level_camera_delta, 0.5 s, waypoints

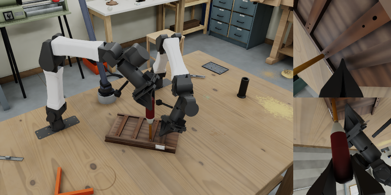R 6 571 760, 68 71 -19, 26 1 97, 35. L 48 751 790, -43 81 -39, 78 56 29, 0. Camera 782, -1 58 82, 100 2 0

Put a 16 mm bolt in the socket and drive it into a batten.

R501502500500500500495 L500500500500500501500
